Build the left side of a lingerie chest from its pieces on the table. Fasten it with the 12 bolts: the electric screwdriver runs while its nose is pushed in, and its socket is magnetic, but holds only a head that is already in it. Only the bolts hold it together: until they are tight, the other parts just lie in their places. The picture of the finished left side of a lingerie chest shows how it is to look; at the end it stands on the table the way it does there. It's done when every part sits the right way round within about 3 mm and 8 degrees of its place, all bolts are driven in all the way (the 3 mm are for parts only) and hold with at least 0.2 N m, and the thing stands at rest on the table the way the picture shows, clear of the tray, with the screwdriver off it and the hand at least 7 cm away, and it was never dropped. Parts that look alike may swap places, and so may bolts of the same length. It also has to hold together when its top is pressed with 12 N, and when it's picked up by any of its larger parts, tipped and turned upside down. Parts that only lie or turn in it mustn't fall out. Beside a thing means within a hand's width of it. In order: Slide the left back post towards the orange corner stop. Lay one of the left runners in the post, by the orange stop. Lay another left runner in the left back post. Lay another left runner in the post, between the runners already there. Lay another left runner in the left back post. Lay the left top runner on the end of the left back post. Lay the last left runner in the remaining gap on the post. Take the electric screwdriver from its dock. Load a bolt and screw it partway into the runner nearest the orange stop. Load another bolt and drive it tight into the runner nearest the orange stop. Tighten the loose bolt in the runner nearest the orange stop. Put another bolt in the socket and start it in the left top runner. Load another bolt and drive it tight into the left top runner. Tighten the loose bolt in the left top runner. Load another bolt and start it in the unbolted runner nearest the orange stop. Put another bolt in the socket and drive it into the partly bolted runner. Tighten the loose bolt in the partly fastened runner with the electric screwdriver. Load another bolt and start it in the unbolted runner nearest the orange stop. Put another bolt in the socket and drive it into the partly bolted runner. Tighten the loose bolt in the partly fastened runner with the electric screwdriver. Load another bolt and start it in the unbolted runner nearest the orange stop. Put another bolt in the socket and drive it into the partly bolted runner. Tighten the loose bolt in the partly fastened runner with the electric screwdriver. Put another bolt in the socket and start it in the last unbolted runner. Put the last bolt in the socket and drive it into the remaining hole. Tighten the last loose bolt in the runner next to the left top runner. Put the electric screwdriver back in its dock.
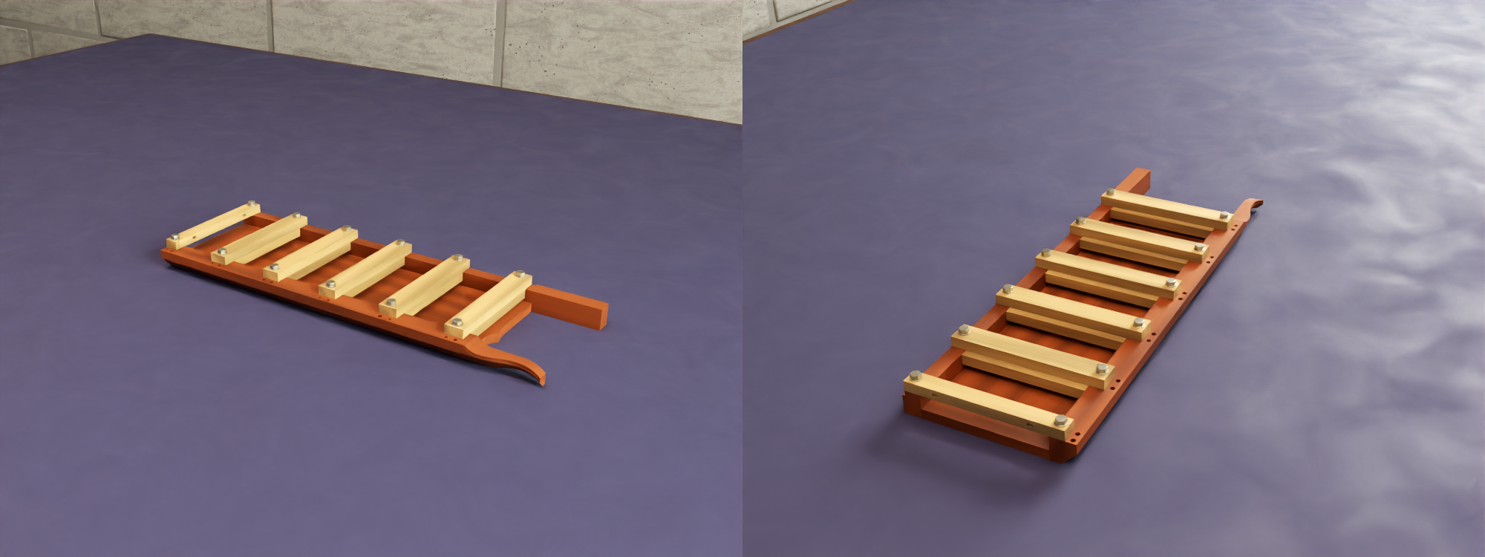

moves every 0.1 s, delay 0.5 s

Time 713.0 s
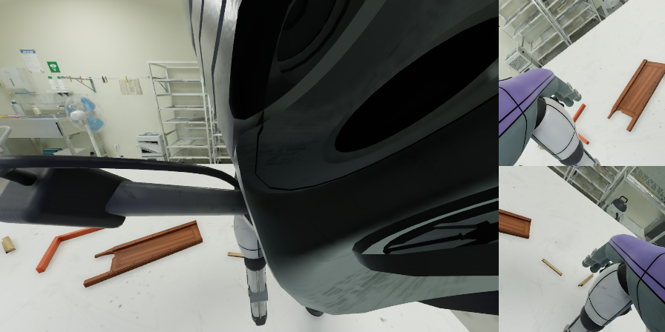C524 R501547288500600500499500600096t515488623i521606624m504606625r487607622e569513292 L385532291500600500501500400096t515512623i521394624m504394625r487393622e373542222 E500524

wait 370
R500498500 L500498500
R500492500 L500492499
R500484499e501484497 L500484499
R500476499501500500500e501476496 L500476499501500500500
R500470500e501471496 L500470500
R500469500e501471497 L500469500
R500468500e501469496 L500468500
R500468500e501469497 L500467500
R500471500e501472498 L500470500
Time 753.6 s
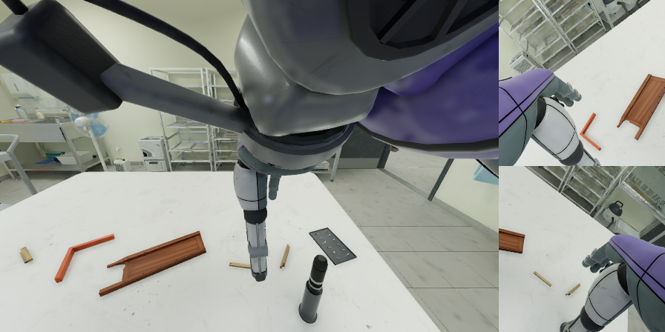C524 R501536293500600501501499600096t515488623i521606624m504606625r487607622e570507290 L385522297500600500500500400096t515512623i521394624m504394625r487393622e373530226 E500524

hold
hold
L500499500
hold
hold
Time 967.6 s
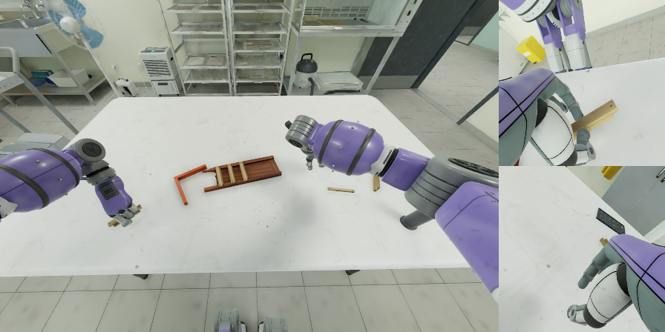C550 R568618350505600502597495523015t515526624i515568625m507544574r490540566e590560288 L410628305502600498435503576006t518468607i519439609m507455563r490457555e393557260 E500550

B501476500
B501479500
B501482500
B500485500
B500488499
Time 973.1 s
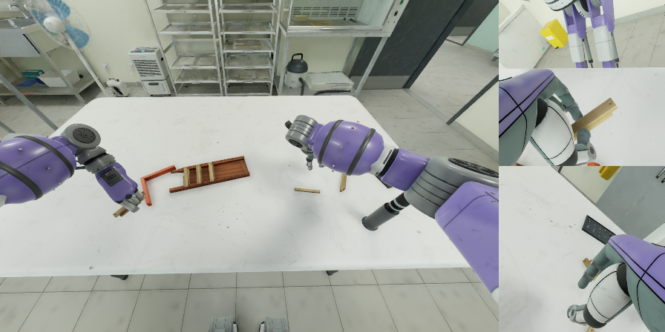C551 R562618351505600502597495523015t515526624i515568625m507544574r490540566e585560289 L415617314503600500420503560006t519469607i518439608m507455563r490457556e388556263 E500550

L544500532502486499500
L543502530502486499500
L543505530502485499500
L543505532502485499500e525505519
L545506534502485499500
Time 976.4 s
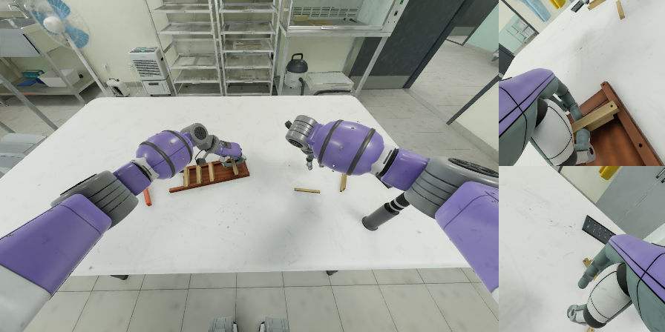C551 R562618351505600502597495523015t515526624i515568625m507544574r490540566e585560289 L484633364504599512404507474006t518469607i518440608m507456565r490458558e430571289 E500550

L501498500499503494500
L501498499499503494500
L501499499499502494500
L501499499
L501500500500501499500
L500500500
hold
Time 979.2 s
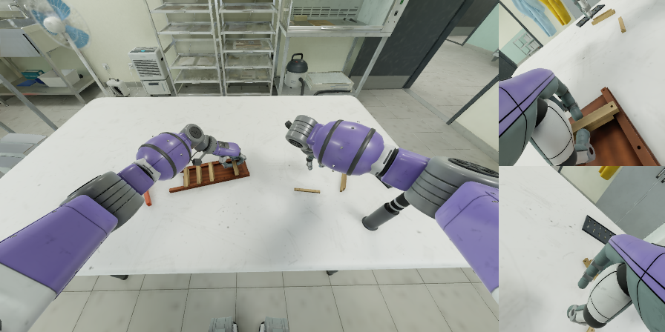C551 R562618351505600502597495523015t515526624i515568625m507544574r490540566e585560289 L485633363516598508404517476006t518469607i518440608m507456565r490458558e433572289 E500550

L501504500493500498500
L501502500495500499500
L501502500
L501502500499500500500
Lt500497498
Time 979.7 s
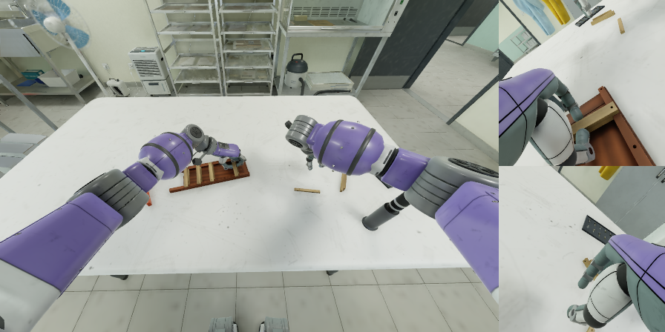C551 R562618351505600502597495523015t515526624i515568625m507544574r490540566e585560289 L485634362517599502405517475005t517468606i518440608m507456565r490458558e435572290 E500550

hold
hold
hold
Lt500498499i500504498
Li500503499
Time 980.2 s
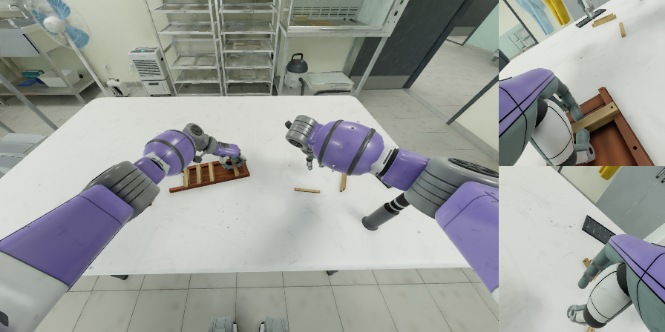C551 R562618351505600502597495523015t515526624i515568625m507544574r490540566e585560289 L486635362519598496405517474005t517468607i518440608m507456565r490458558e441569293 E500550

Lt500498500
hold
hold
Lt501498499i501504499
hold
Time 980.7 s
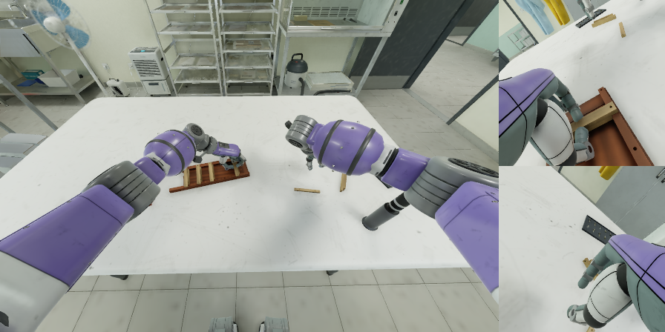C551 R562618351505600502597495523015t515526624i515568625m507544574r490540566e585560289 L486635362519598496405517474001t517466605i519443607m507456565r490458558e441569293 E500550

hold
hold
Lt500498500
hold
hold
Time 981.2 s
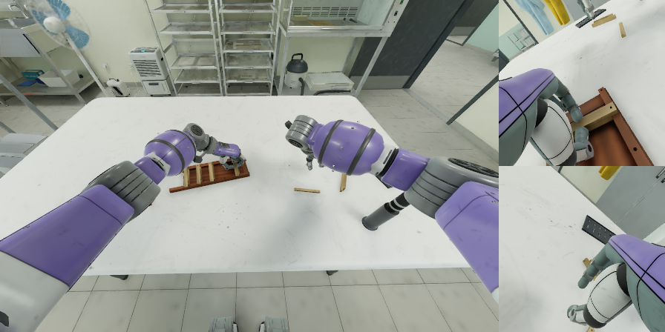C551 R562618351505600502597495523015t515526624i515568625m507544574r490540566e585560289 L486635363519598496405517474001t518466605i519443607m507456565r490458558e441569293 E500550

Lt500497499
hold
L499500500i500504499
L498499499
L497499500500498500500
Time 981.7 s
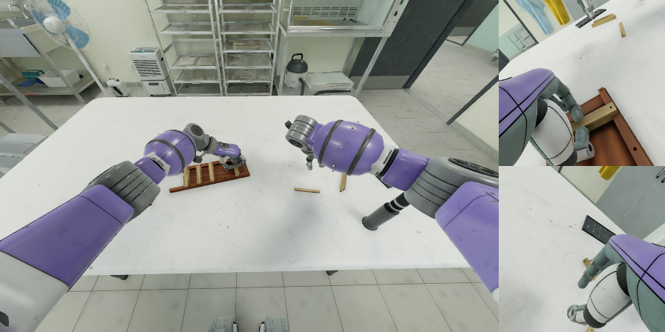C550 R562618351505600502597495523015t515526624i515568625m507544574r490540566e585560289 L486635363519598496405517474001t518466606i519444607m507456565r490458558e441569293 E500550

L497500500
hold
L499502500500499499500
Lt500496499
L499501500500500500500
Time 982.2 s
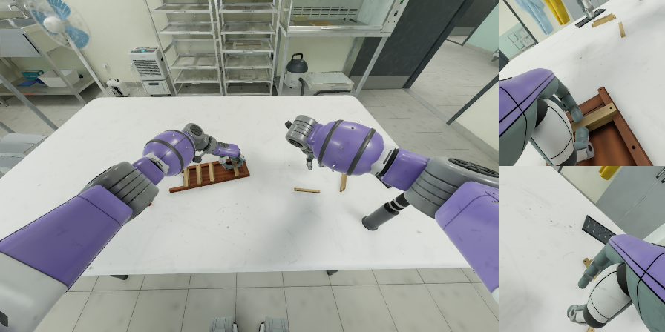C551 R562618351505600502597495523015t515526624i515568625m507544574r490540566e585560289 L485635362518598496405517473001t518466606i519444608m507456565r490458558e439570292 E500550

L500501500
hold
hold
Li501504498
hold
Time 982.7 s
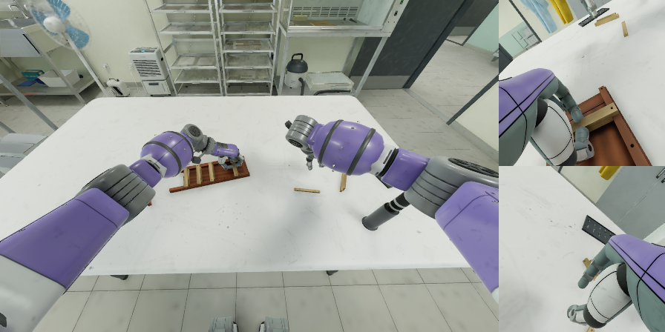C551 R562618351505600502597495523015t515526624i515568625m507544574r490540566e585560289 L485635362519598497406517472000t518465606i519444608m507456565r490458558e438570292 E500550

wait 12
L500499499
L501499499
L502500500500499500500
L503501501
hold
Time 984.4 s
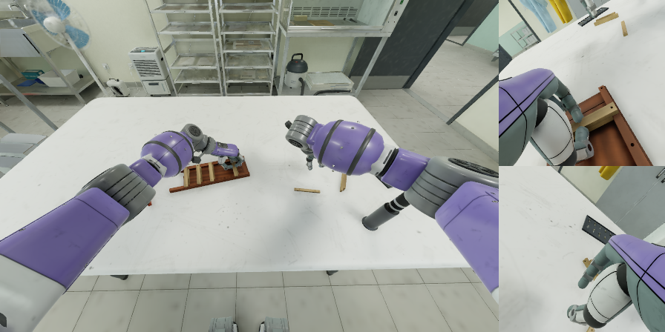C551 R562618351505600502597495523015t515526624i515568625m507544574r490540566e585560289 L485635362519598497405517472000t518465606i519444608m507456565r490458558e438570292 E500550

L502502500
hold
Lt501496498
Li500503499
hold
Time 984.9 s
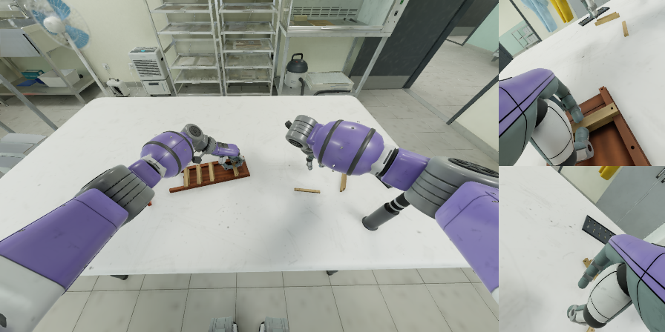C551 R562618351505600502597495523015t515526624i515568625m507544574r490540566e585560289 L485635362519598497406517471001t518466607i519444608m507456565r490458558e438570292 E500550

hold
hold
hold
hold
hold
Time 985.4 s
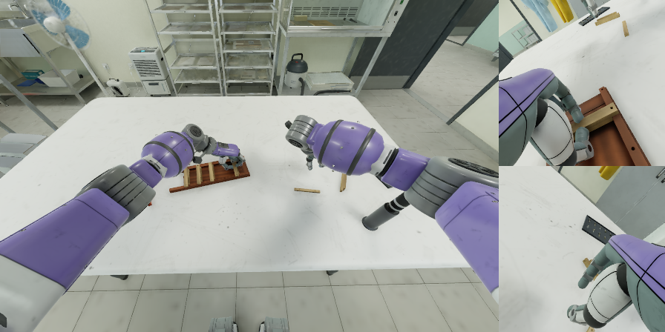C551 R562618351505600502597495523015t515526624i515568625m507544574r490540566e585560289 L485635362519598497406517471001t518466606i519444608m507456565r490458558e438570292 E500550

L500501500
hold
hold
Li501504498
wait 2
Lt500497499
hold
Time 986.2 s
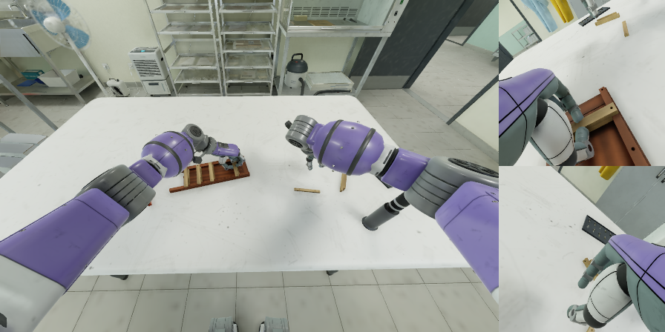C551 R562618351505600502597495523015t515526624i515568625m507544574r490540566e585560289 L485635362519598497406517471001t518466606i519444608m507456565r490458558e438570292 E500550

Lt500499499i500502499
Lt500501500i500499500
hold
Lt500503500i500496500m500500501r500500501
L500500500t500503500i499496500m500500502r500501502
Lt500502500i499496500
Lt500499500i499497500
Lt500501500i500497500
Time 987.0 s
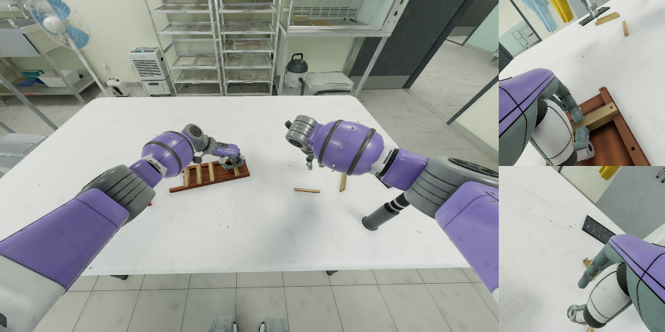C551 R562618351505600502597495523015t515526624i515568625m507544574r490540566e585560289 L485635362519598497406517471002t518466606i519443608m507456565r490458558e438571292 E500550

Lt500502500i500496500m500501503r500500502
L500499500m500501505r500501504
Lm500501505r500501505
Lm500500504
Lr500500502
Lr500500501
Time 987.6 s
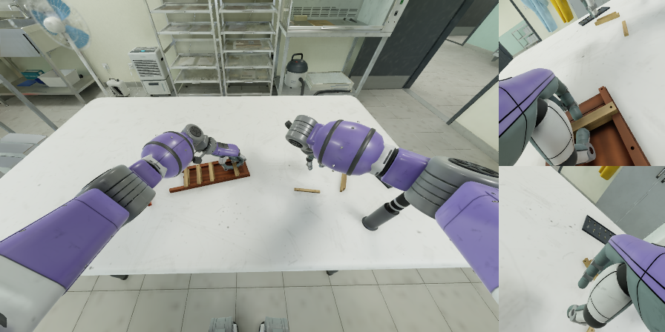C551 R562618351505600502597495523015t515526624i515568625m507544574r490540566e585560289 L485635362519598497406517471007t518469606i518438607m507456567r490459560e438571292 E500550

Lr500500501
Lm499500501
hold
hold
hold
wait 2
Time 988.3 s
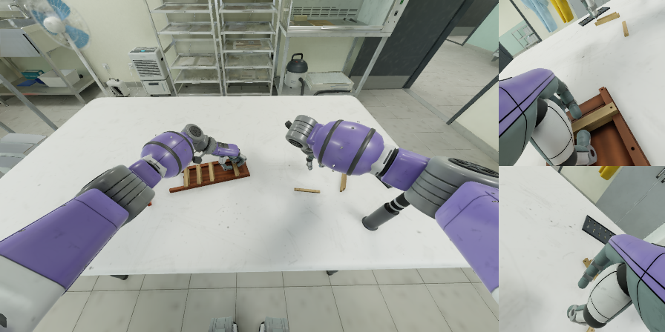C551 R562618351505600502597495523015t515526624i515568625m507544574r490540566e585560289 L485635362519598497406517471009t518470606i518435607m506457574r490460566e438571292 E500550

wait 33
Ri500501500
Rt500494501i499508501
Rt500482502i499521502
Rt500471501i500531500
Rt500468498i501529497
hold
hold
hold
hold
hold
hold
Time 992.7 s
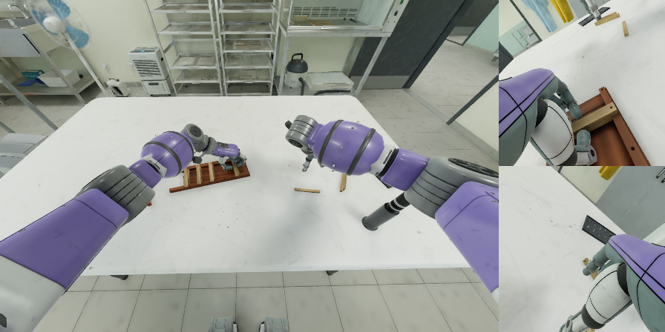C551 R562618351505600502597495523063t515495625i515601625m507544574r490540566e585560289 L485635362519598497406517471009t518470606i518435607m506457574r490460566e438571292 E500550

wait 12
R500500500500499499500t500508501i500497501
R499501498502497497500t500513501i500492501 L500498500
R498502497504495494500t500515500i500489502 L500495500
R497503496506492491500t500512495i500488500 L501491500e492496500
R496503496507490489500t500512488i500488492 L501488500
R496502497507489488500t501511484i500489489 L500485501
R496502497506488487500t501509487i501489483 L500485500
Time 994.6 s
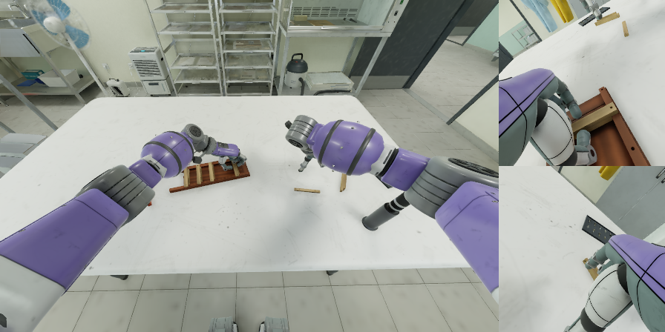C551 R562618351506600502597494524067t515492624i515604624m507544574r490540566e585560289 L485635362519598497406517471009t518470606i518435608m506457574r490460566e438571292 E500550

R495502497505487487500t501511493i501490489 L500490500
R495502496504487487500t501511497i501490493
R496502496503486487500t501510499i501490498
R496503496502486487500t501507500i501495500
R497503495501485488500t501504500i501495500e502496501
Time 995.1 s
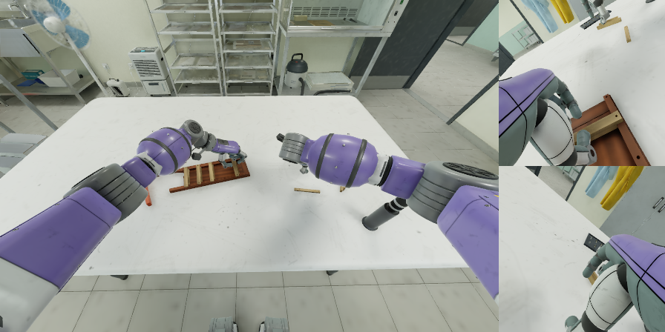C551 R561619349522596515589474537035t516513611i515583617m507544574r490540566e585562288 L486629362519598497406517471009t518470606i518435608m506457574r490460566e433569292 E500550

R497502495499485489500t500496500i500499500
R498503494497485491500t499496499i500495499m500500498r500500499
R498504492495484493500t500500498i501493498m500500497r500500497
R500505491493483495500t500504498i501493498m500500497
R503505490491484497500t501505499i501494499m500500497r500500497
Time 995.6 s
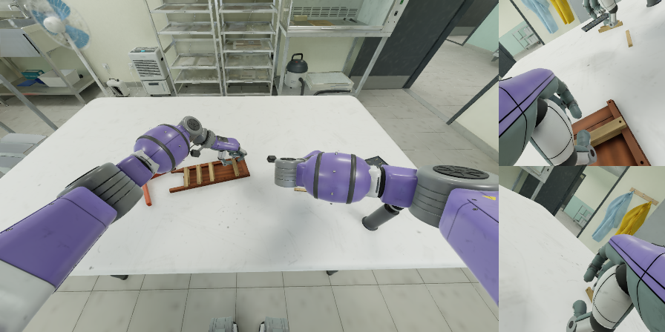C551 R559620348538588528569453555015t517527607i517569608m507544574r490540566e586562287 L486627362519598497406517471009t518470606i518435608m506457574r490460566e433569292 E500550

R503506490489485500500t500505499i500497499m500500497r500500497
R503505490488486503500t500500501i499505502m499499503r500500503e522484490
R504506489488486506500
R505507489488488508500t500498502
R505508490487489510500
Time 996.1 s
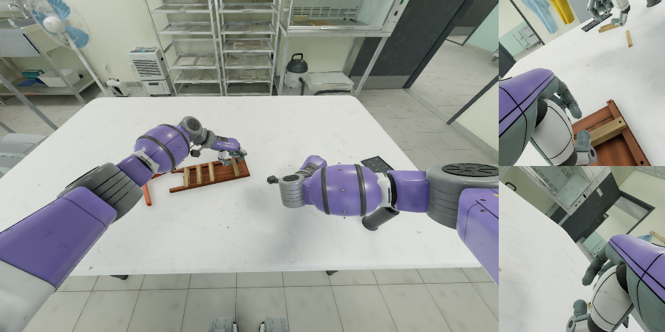C551 R559622344541585532543450575011t517527605i518561606m507544571r490540563e592559285 L486627362519598497406517471009t518470606i518435608m506457574r490460566e433569292 E500550

R504508492488489511500r500500501
R504508493489490511500
R504508494490491512500
R504507496491493511500
R504507498493494510500
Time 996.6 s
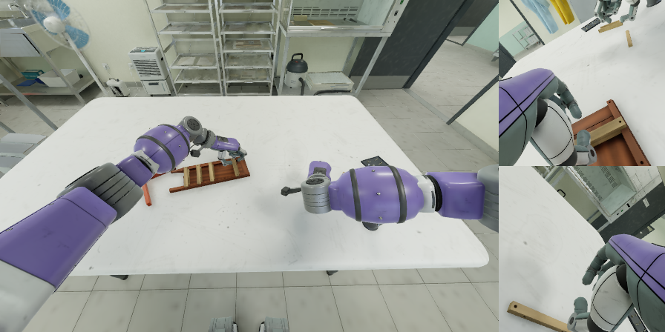C551 R560625338527594522526471592011t517528606i517566608m506543574r490540565e604551278 L486627362519598497406517471009t518470606i518435608m506457574r490460566e433569291 E500550

R502509500495496507500e504495496
R501509500497498504500
R500506500
hold
hold
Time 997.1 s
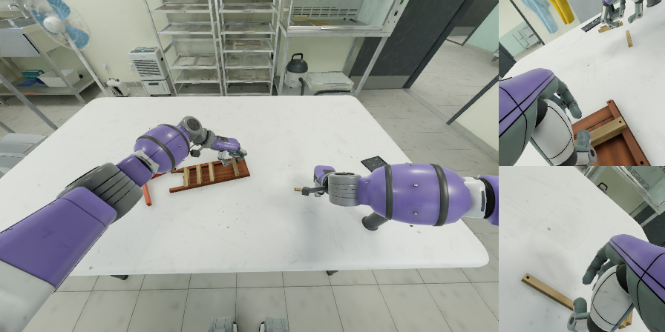C551 R561630335508599508515491598011t517528607i517566608m506543574r490540566e610547271 L486627362519598497406517471009t518470606i518435608m506457574r490460566e433569292 E500550

hold
hold
hold
hold
hold
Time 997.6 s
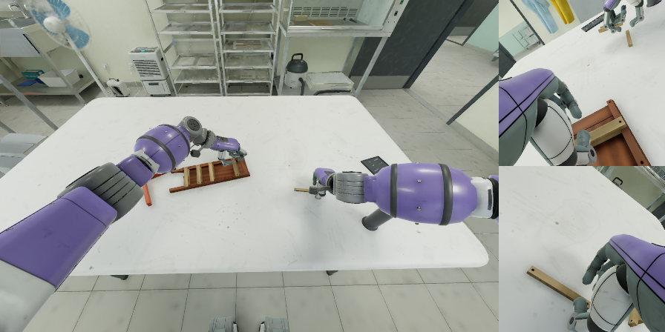C551 R561633335501600503512496599011t517528607i517566608m506543574r490540566e611547270 L486627362519598497406517471009t518470606i518435608m506457574r490460566e433569292 E500550

hold
hold
R500501500
R502506500
R504510501
R503511501500500501500
R500509500
R499506499
R499503500
R500502500
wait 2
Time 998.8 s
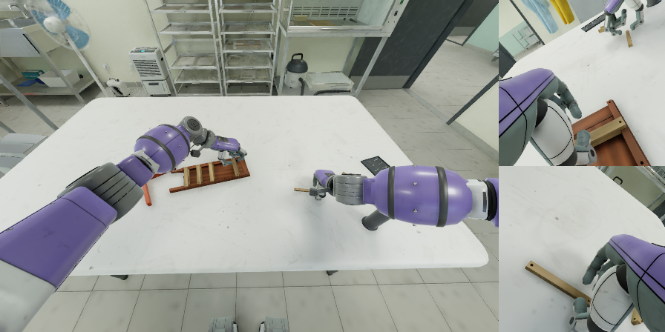C551 R562637335500600503512497599011t517528607i517566608m506543574r490540566e611549270 L486627362519598497406517471009t518470606i518435608m506457574r490460566e433569292 E500550

hold
hold
hold
R500501500
hold
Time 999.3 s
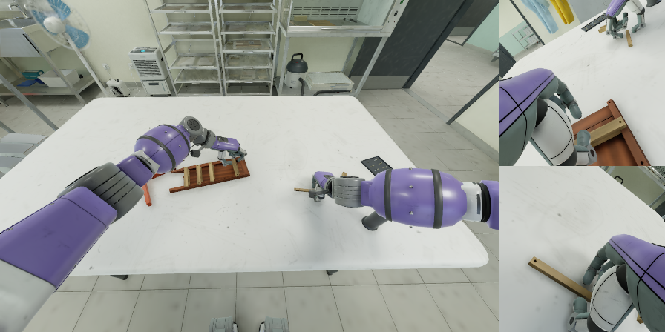C551 R562638335500600503512497599011t517528606i517566608m506543574r490540566e610549270 L486627362519598497406517471009t518470606i518435608m506457574r490460566e433569292 E500550

R500501500
hold
hold
hold
hold
hold
R500502500
hold
hold
Rt501499500 L500500500
hold
hold
hold
R501502500t501500501
R501503499
hold
hold
hold
Rt500499502
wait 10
R501502500
Rt499498502i500499500
hold
Rt499498502
Ri500501500
Ri500501500
hold
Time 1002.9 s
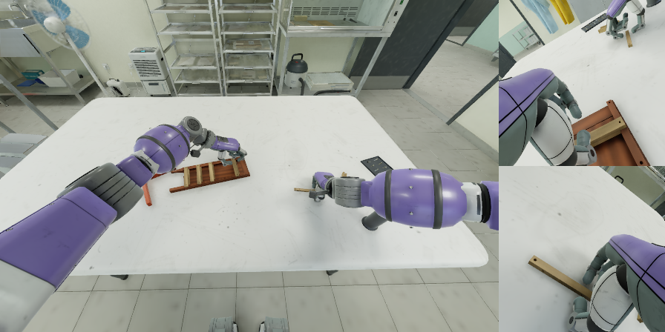C550 R562638335500600503512497599011t518528607i517565608m506543574r490540566e610549270 L486627362519598497406517471009t518470606i518435608m506457574r490460566e433569292 E500550

Rt500505500i501495500
hold
Ri500495500
Ri500495500
Ri500495500
Rt500501500i501495500
Rt500502500i501495500
Rt500503500i501495500
Rt500499500i500499500
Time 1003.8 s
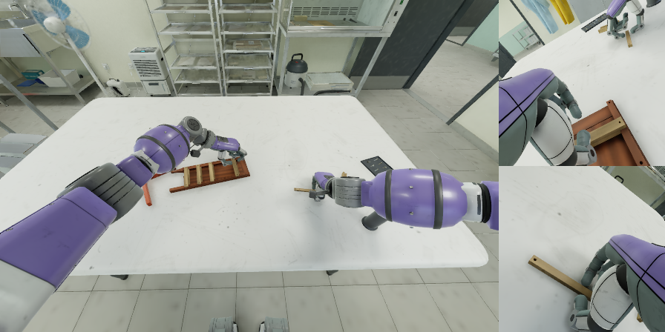C550 R562638335500600503512497599005t518532606i518561608m506543574r490540566e610549270 L486627362519598497406517471009t518470606i518435608m506457574r490460566e433569292 E500550

R500502499t500502499i500498499m500501499r500500499
Rt500503498i500497498m501500497r500500497
hold
Rt501504498i501496498m500500497r500500497
Rm500500497r500500497
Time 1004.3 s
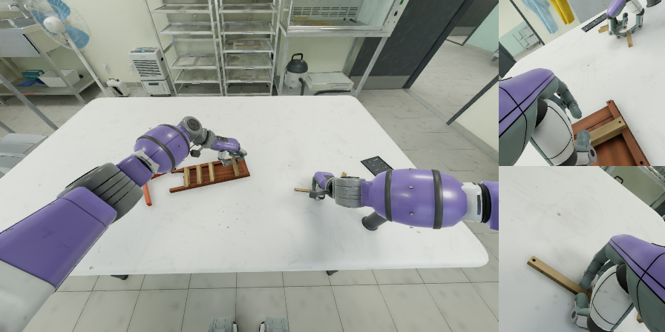C551 R562638335500600504512496599000t518534607i519556608m506543574r490540566e610549270 L486627362519598497406517471009t518470606i518435608m506457574r490460566e433569292 E500550

Rm500500497
R500500499t500504499m500500497r500500497
Rm500500497r500501497
R499498500m500500497
R499496500r500501498
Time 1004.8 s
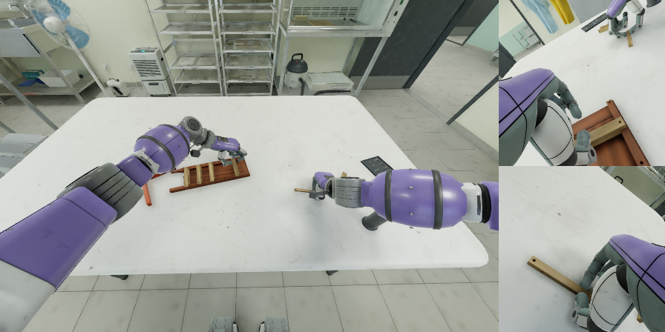C551 R563639335500600504512496599000t518535606i519556608m506543570r490540562e610549270 L486627362519598497406517471009t518470606i518435608m506457574r490460566e433569292 E500550

R500494500m500501498r500501498
R501492500
R500489501r500501499
R500490501m500501499
hold
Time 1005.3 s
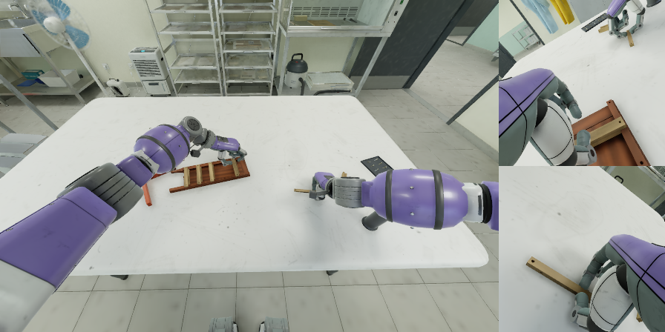C551 R562638335500600503512497599000t518535606i519556608m506543565r490541558e611549270 L486627362519598497406517471009t518470606i518435608m506457574r490460566e433569292 E500550

R500499500
hold
hold
hold
hold
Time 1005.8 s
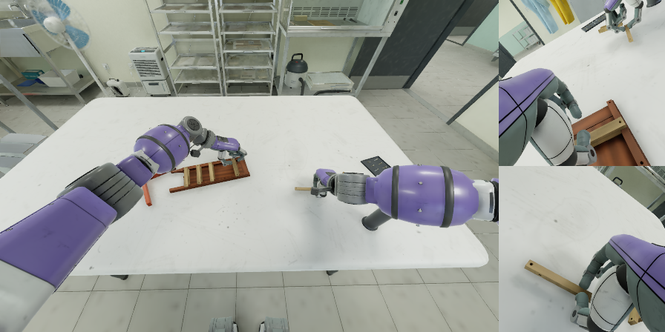C551 R562634335500600503512497599000t518535606i519556608m506545564r490542557e612547269 L486627362519598497406517471009t518470606i518435608m506457574r490460566e433569292 E500550

hold
hold
hold
Rt501504498i500495498
hold
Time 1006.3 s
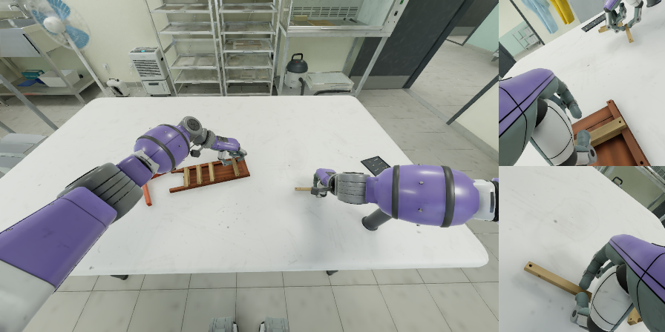C551 R562634335500600503512497599000t518535606i519556608m506545563r490542557e612547269 L486627362519598497406517471009t518470606i518435608m506457574r490460566e433569292 E500550

hold
hold
hold
hold
hold
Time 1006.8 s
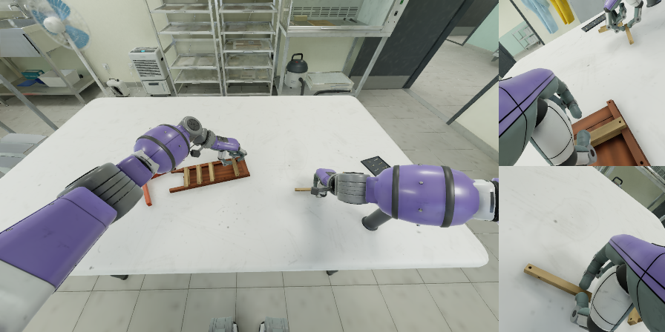C551 R562634335500600503512497599000t518535606i519555608m506545563r490542557e612547269 L486627362519598497406517471009t518470606i518435608m506457574r490460566e433569292 E500550

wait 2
Lt499500501i499500501
Lt500503505i499496506
Lt500514514i497484515
Lt501528517i497469516
Lt500532513i499466509
Lt499527504
Lt497515499i501490498
Lt497508498
hold
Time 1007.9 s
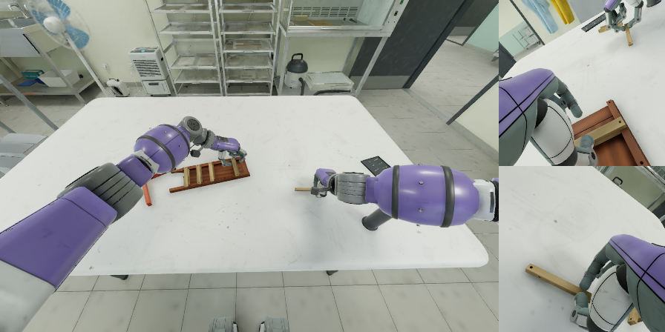C551 R562634335500600503512497599001t518535606i519555608m506545563r490542557e612547269 L486627362519598497406517471031t518483619i515418623m506457574r490460566e433569292 E500550

hold
hold
hold
Rt500504498
hold
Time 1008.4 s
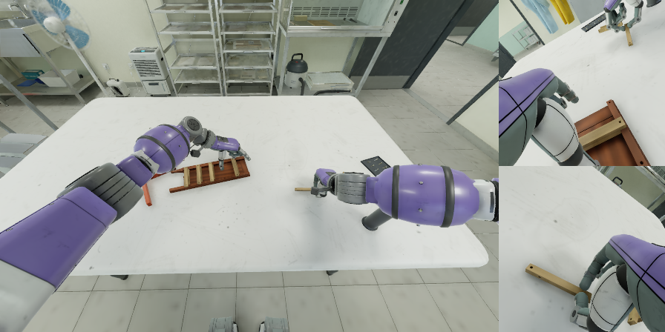C551 R562634335500600503512497599001t518535606i519555608m506545563r490542557e612547269 L486627362519598497406517471071t515512623i515394623m506457574r490460566e433569292 E500550

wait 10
Ri501495497
hold
hold
hold
hold
hold
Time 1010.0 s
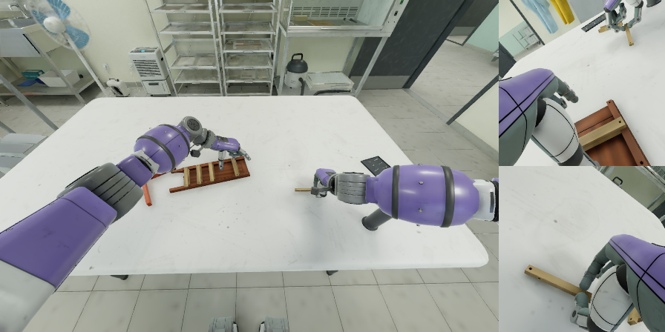C551 R562634335500600503512497599001t518535606i519555608m506545563r490542557e612547269 L486627362519598497406517471071t515512623i515394623m506457574r490460566e433569292 E500550

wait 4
R500499500 L500499499t500492502i500508502
R500490500500498500500e503492500 L503492494500503500500t500487502i500514502
R498480499499496501500 L506483487500506500500t500484501i500517501
R494473499497492503500 L508472479499511500500t500488500i500513500
R490472499495488505500 L509464474499514501500t500490500i500512500
R485473499494485507500 L510460471499516501500t500489500i500513500
R481475498493484507500 L511458469499517501500t500487500i500513500e487486501
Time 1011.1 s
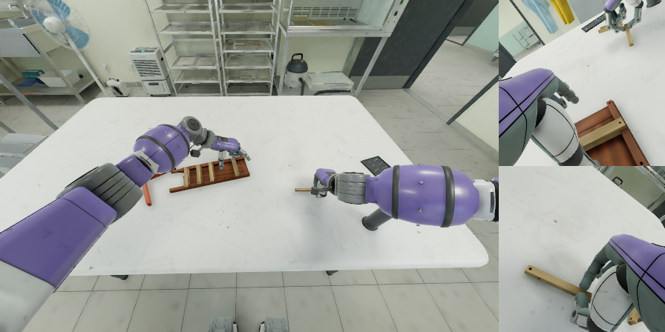C551 R562633335500600503511497599001t518535606i519555608m506545563r490542557e612546269 L486626361519598497405517473062t515506624i515402625m506457574r490460566e432569291 E500550

R478479497493484507500 L513458470499517500500t500489500i500512500
R477482498493484508500 L515458471500516500500t500491500i500505500
R477484498493483508500e494485510 L518457471500516501500t500492500i500504500
R478486498494483508500 L519459471500516501500t500499499i500504499m500500499
R478488497495484508500 L522460472500515501500t500496499i500508499m501500497r500500497
